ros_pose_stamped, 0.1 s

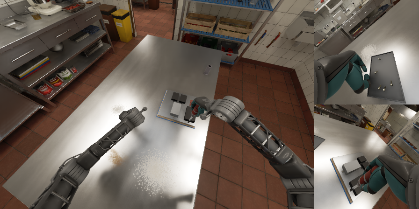R 507 -217 950, -2 1 -100, 98 20 -2, 27, tips 15 24 124, 24 65 125, 7 66 125, -10 43 55. L 519 196 794, 0 2 -100, -51 -86 -2, 1, tips 17 -35 106, 18 -59 108, 6 -43 74, -10 -40 66. Base. Head 0 58. Camera 228 0 1477, 52 0 -85, 0 -100 0
right_pose: {position: {x: 0.5070, y: -0.2167, z: 0.9504}, orientation: {x: -0.634, y: -0.773, z: 0.003, w: 0.013}}
right_gripper: {position: 0.0270}
right_thumb: {thumb_x: 0.0153, thumb_y: 0.0237, thumb_z: 0.1242}
right_index: {index_x: 0.0235, index_y: 0.0652, index_z: 0.1251}
right_middle: {middle_x: 0.0065, middle_y: 0.0663, middle_z: 0.1253}
right_ring: {ring_x: -0.0101, ring_y: 0.0429, ring_z: 0.0554}
left_pose: {position: {x: 0.5186, y: 0.1964, z: 0.7936}, orientation: {x: -0.964, y: 0.266, z: 0.003, w: 0.012}}
left_gripper: {position: 0.0009}
left_thumb: {thumb_x: 0.0173, thumb_y: -0.0351, thumb_z: 0.1062}
left_index: {index_x: 0.0182, index_y: -0.0590, index_z: 0.1080}
left_middle: {middle_x: 0.0063, middle_y: -0.0431, middle_z: 0.0738}
left_ring: {ring_x: -0.0098, ring_y: -0.0405, ring_z: 0.0661}
base: {forward: 0.0000, left: 0.0000, turn_left: 0.000}
head: {pan: 0.001, tilt: 1.019}

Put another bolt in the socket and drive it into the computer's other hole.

right_pose: {position: {x: 0.5075, y: -0.2169, z: 0.9518}, orientation: {x: -0.634, y: -0.773, z: 0.003, w: 0.013}}
right_gripper: {position: 0.0123}
right_thumb: {thumb_x: 0.0183, thumb_y: 0.0547, thumb_z: 0.1132}
right_index: {index_x: 0.0218, index_y: 0.0503, index_z: 0.1201}
right_middle: {middle_x: 0.0056, middle_y: 0.0524, middle_z: 0.1201}
right_ring: {ring_x: -0.0101, ring_y: 0.0426, ring_z: 0.0556}
left_pose: {position: {x: 0.5252, y: 0.1962, z: 0.7936}, orientation: {x: -0.977, y: 0.211, z: -0.001, w: 0.008}}
left_thumb: {thumb_x: 0.0171, thumb_y: -0.0346, thumb_z: 0.1070}
left_index: {index_x: 0.0182, index_y: -0.0589, index_z: 0.1081}
left_middle: {middle_x: 0.0063, middle_y: -0.0432, middle_z: 0.0740}
left_ring: {ring_x: -0.0098, ring_y: -0.0404, ring_z: 0.0662}
